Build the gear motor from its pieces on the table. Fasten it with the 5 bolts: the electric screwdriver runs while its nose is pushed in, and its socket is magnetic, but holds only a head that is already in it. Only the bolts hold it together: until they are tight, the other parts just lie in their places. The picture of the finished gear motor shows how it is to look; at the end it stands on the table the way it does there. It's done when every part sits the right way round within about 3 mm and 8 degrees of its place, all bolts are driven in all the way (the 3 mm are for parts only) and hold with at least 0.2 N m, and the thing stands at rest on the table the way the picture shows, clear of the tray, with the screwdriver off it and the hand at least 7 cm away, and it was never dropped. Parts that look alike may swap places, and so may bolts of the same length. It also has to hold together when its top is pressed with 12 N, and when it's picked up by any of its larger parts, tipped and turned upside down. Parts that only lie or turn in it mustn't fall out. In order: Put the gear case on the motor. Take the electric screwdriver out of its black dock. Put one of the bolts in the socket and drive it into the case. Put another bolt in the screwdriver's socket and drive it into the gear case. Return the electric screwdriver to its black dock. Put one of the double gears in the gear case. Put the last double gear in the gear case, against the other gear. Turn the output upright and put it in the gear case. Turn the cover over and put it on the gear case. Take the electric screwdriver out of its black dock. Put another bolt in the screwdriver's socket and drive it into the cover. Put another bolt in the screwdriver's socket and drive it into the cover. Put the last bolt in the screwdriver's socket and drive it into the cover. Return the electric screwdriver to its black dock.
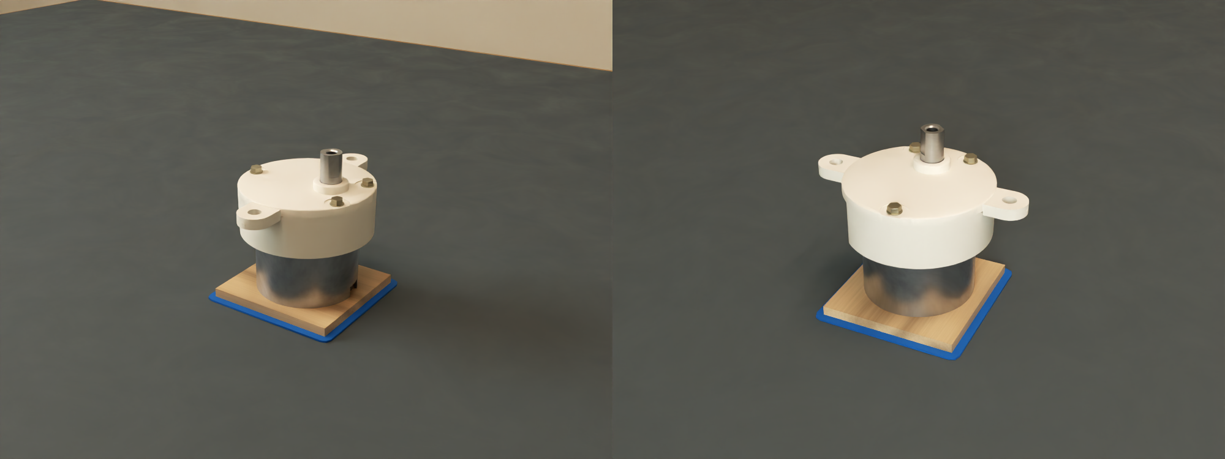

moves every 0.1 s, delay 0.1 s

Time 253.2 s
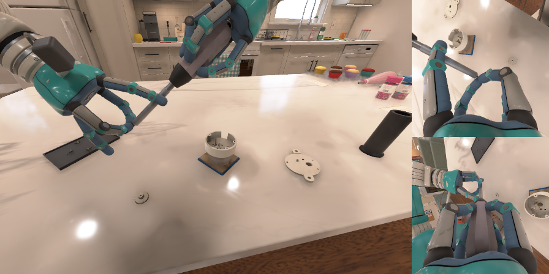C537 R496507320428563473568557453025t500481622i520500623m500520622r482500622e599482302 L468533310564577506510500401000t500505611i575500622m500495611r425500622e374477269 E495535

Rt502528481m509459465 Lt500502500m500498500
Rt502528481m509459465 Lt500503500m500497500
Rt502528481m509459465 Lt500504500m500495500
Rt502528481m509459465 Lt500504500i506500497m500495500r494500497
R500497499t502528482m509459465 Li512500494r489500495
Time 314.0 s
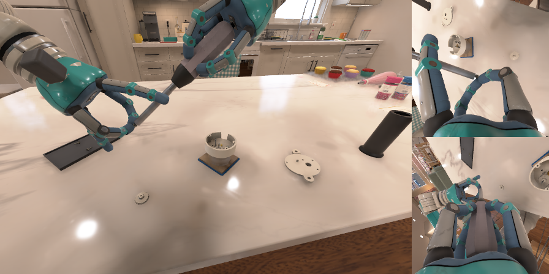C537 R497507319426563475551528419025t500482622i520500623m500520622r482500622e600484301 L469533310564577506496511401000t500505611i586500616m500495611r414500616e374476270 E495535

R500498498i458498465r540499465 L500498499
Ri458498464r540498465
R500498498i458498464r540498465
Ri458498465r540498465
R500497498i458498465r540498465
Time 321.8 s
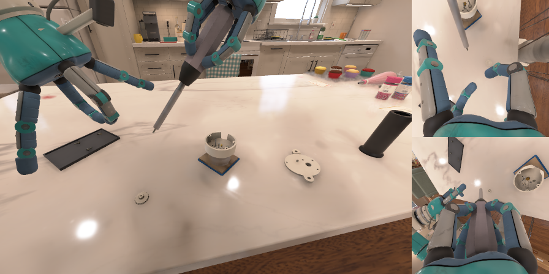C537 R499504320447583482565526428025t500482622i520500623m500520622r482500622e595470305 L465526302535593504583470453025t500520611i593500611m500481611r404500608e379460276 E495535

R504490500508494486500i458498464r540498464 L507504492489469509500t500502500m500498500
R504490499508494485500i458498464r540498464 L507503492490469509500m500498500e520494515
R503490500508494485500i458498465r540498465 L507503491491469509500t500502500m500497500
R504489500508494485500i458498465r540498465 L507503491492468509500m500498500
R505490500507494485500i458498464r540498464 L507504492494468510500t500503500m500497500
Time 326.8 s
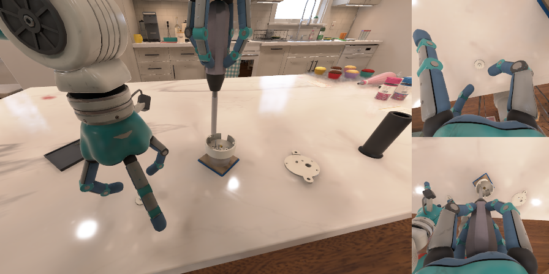C537 R504507321500600501586500450025t500482622i520500623m500520622r482500622e576454308 L471550295499600500577501564038t500526611i593500611m500475611r404500608e404469291 E495535

Ri458498464r540498464
Ri458498464r540498464
Ri458498464r540498464
Ri458498464r540498464
Ri458498464r540498464
Ri458498464r540498464
Ri458498464r540498464
Ri458498464r540498464
Ri458498464r540498464
Ri458498464r540498464
Ri458498465r540498465
Ri458498465r540498465
Ri458498464r540498464
Ri458498464r540498464
Ri458498464r540498464
Ri458498465r540498465
Ri458498465r540498465
Ri458498464r540498464
Ri458498464r540498464
Ri458498465r540498465
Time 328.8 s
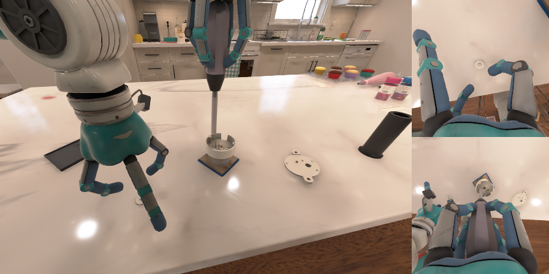C537 R504507321500600501586500450025t500482622i520500623m500520622r482500622e576454308 L471550295499600500577501564038t500526611i593500611m500475611r404500608e404469291 E495535

Ri458498465r540498465
Ri458498465r540498465
Ri458498464r540498464
Ri458498464r540498464
Ri458498465r540498465
Ri458498465r540498465
Ri458498465r540498465
Ri458498465r540498465
Ri458498465r540498465
Ri458498465r540498465
Ri458498465r540498465
Ri458498465r540498465
Ri458498465r540498465
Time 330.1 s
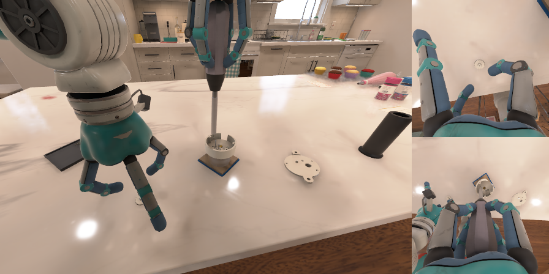C537 R504507321500600501586500450025t500482622i520500623m500520622r482500622e576454308 L471550295499600500577501564038t500526611i593500611m500475611r404500608e404469291 E495535

Ri458498465r540498465
Ri458498464r540498464
Ri458498464r540498464
Ri458498465r540498465
Ri458498465r540498465
Ri458498465r540498465
Ri458498464r540498464
Ri458498464r540498464
R500499499i458498464r540498464
R499503501i458498465r540498465
R500508502i458498464r540498464
R501510501i458498464r540498464
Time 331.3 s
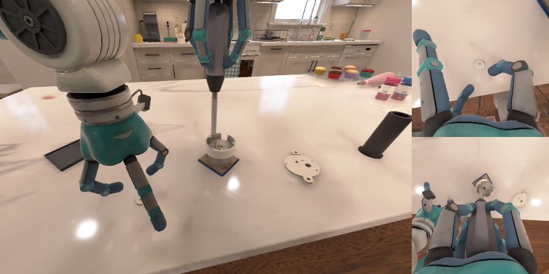C537 R504508322500600501586500450025t500482622i520500623m500520622r482500622e575455308 L471550295499600500577501564038t500526611i593500611m500475611r404500608e404469291 E495535

R501509499i458498464r540498464
R500504498500500501500i458498464r540498464
R500500499i458498464r540498464
R500499499i458498464r540498464
R500499499i458498464r540498464
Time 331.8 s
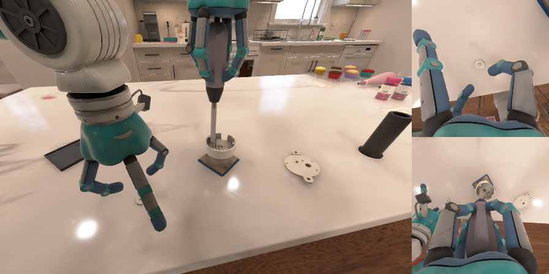C537 R504512322499600501586501450025t500482622i520500623m500520622r482500622e576457308 L471550295499600500577501564038t500526611i593500611m500475611r404500608e404469291 E495535

Ri458498464r540498464
Ri458498464r540498464
Ri458498464r540498464
Ri458498464r540498464
Ri458498464r540498464
Ri458498464r540498464
Ri458498464r540498464
Ri458498464r540498464
Ri458498464r540498464
Ri458498464r540498464
Ri458498464r540498464
Ri458498464r540498464
Ri458498464r540498464
Ri458498464r540498464
Ri458498464r540498464
Ri458498464r540498464
Ri458498464r540498464
Ri458498464r540498464
Ri458498464r540498464
Ri458498464r540498464
Ri458498464m499459465r540498464
Ri458498464m499459465r540498464
Ri458498464m499459465r540498464
Ri458498464m499459465r540498464
Ri458498464m499459465r540498464
Ri458498464m499459465r540498464
Ri458498464m499459465r540498464
Ri458498464m499459465r540498464
Ri458498464m499459465r540498464
Ri458498464m499459465r540498464
Ri458498464m499459465r540498464
Ri458497464m499459465r540498464
Ri458497464m499459465r540498464
Ri458497464m499459465r540498464
Ri458497464m499459465r540498464
Ri458497464m499459465r540498464
Ri458497464m499459465r540498464
Ri458497464m499459465r540498464
R501498499i458497464m499459465r540498464
Ri458497464m499459465r540498464
Ri458497464m499459465r540498464
R500498498i458497464m499459465r540498464
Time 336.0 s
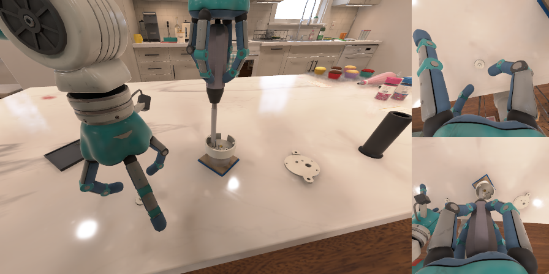C537 R505513322499600501586501450025t500482622i520500623m500520622r482500622e576458308 L471550295499600500577501564038t500526611i593500611m500475611r404500608e404469291 E495535

Ri458497464m499459465r540498464
R500499499i458497464m499459465r540498464
Ri458497464m499459465r540498464
Ri458497464m499459465r540498464
R500498499i458497464m499459465r540498464
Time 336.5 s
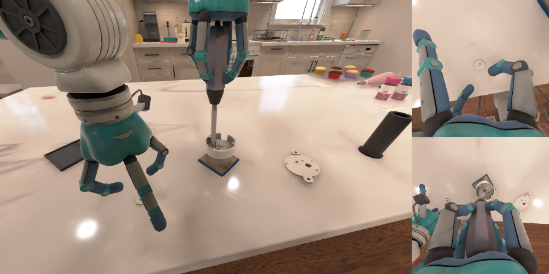C537 R505513322499600501586501450025t500482622i520500623m500520622r482500622e576458308 L471550295499600500577501564038t500526611i593500611m500475611r404500608e404469291 E495535

Ri458497464m499459465r540498464
R500499499i458497464m499459465r540498464
Ri458497464m499459465r540498464
Ri458497464m499459465r540498464
R500498498i458497464m499459465r540498464
Ri458497464m499459465r540498464
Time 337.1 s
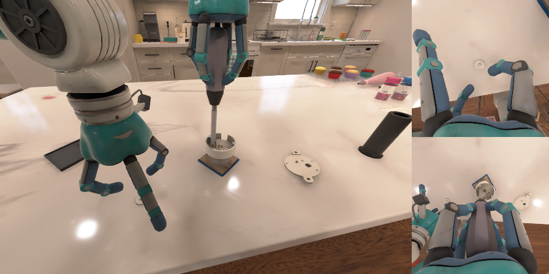C537 R505514322499600501586501450025t500482622i520500623m500520622r482500622e576458308 L471550295499600500577501564038t500526611i593500611m500475611r404500608e404469291 E495535

R500499499i458497464m499459465r540498464
Ri458497464m499459465r540498464
Ri458497464m499459465r540497464
Ri458497464m499459465r540497464
Ri458497464m499459465r540497464
Ri458497464m499459465r540497464
Ri458497464m499459465r540497464
Ri458497464m499459465r540497464
R500498499i458497464m499459465r540497464
R500501499i458497464m499459465r540497464
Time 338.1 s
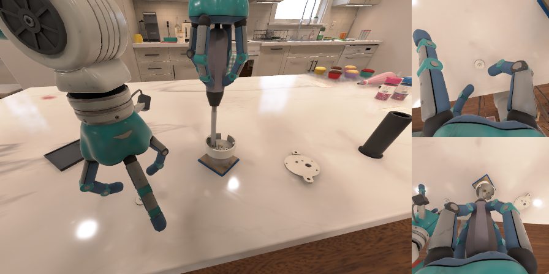C537 R505514322499600501586501450025t500482622i520500623m500520622r482500622e576459308 L471550295499600500577501564038t500526611i593500611m500475611r404500608e404469291 E495535

R500504499i458497464m499459465r540497464
R500504499i458497464m499459465r540497464
R500505499i458497464m499459465r540497464
Ri458497465r540497465
R501503499i458497465r540497465
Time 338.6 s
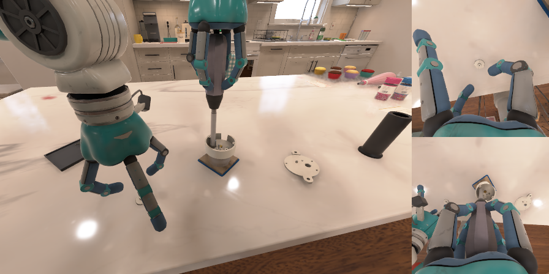C537 R504516322499600501586501450025t500482622i520500623m500520622r482500622e576459309 L471550295499600500577501564038t500526611i593500611m500475611r404500608e404470292 E495535

Ri458497465r540497465
R501504499i458497465m499459466r540497465
Ri458497465m499459466r540497465
Ri458497465r540497465
Ri458497465r540497465
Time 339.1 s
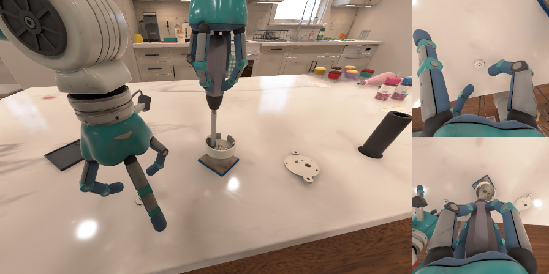C537 R504516322499600501586501450025t500482622i520500623m500520622r482500622e576460309 L471550295499600500577501564038t500526611i593500611m500475611r404500608e404470292 E495535

Ri458497465r540497465
R500504499i458497465r540497465
Ri458497465r540497465
R501504499i458497465r540497465
Ri458497465m499459466r540497465
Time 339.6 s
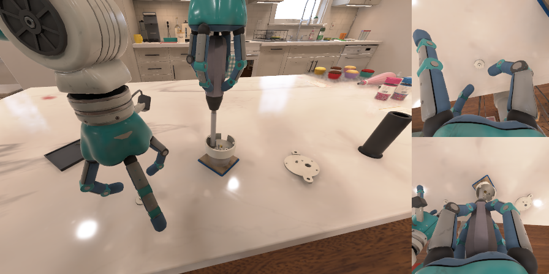C537 R504516322499600501586501450025t500482622i520500623m500520622r482500622e576460309 L471550295499600500577501564038t500526611i593500611m500475611r404500608e404470292 E495535

Ri458497465m499459466r540497465
R501504499i458497465m499459466r540497465
Ri458497465m499459466r540497465
Ri458497465m499459466r540497465
Ri458497465m499459466r540497465
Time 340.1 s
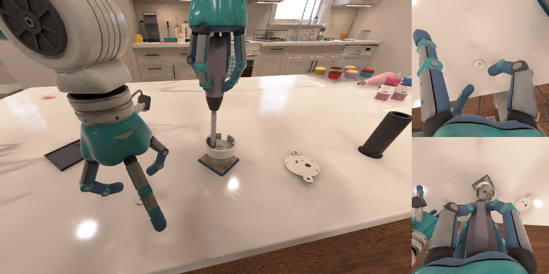C537 R504517322499600501586501450025t500482622i520500623m500520622r482500622e576460309 L471550295499600500577501564038t500526611i593500611m500475611r404500608e404470292 E495535

R501504499i458497465m499459466r540497465
Ri458497465m499459466r540497465
Ri458497465m499459466r540497465
R500504499i458497465m499459466r540497465
Ri458497465m499459466r540497465
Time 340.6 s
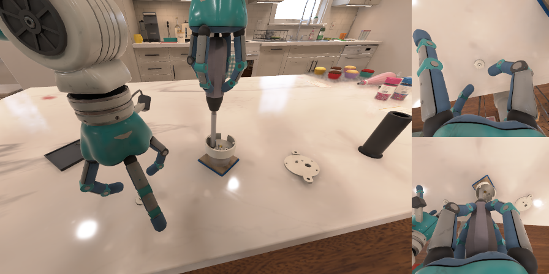C537 R504517322499600501586501450025t500482622i520500623m500520622r482500622e576460309 L471550295499600500577501564038t500526611i593500611m500475611r404500608e404470292 E495535

R501504499i458497465m499459466r540497465
Ri458497465m499459466r540497465
Ri458497465m499459466r540497465
Ri458497465m499459466r540497465
Ri458497465m499459466r540497465e500511501
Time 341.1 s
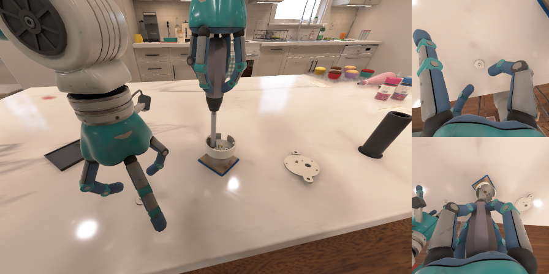C537 R504517322499600501586501450025t500482622i520500623m500520622r482500622e576460309 L471550295499600500577501564038t500526611i593500611m500475611r404500608e404470292 E495535

Ri458497465m499459466r540497465 Le500498501
Ri458497465m499459466r540497465
Ri458497465m499459466r540497465
Ri458497465m499459466r540497465
Ri458497465m499459466r540497465
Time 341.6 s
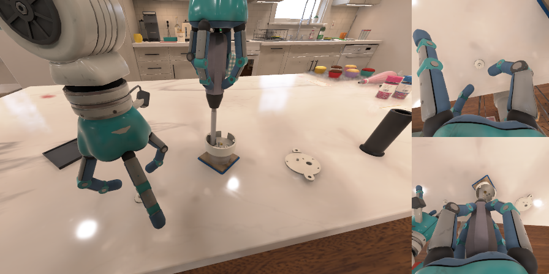C537 R504515322499600501586501450025t500482622i520500623m500520622r482500622e576461309 L471548295499600500577501564038t500526611i593500611m500475611r404500608e404467292 E495535

R501504499i458497465m499459466r540497465
Ri458497465m499459466r540497465
Ri458497465m499459466r540497465
R501504499i458497465m499459466r540497465
Ri458497465m499459466r540497465
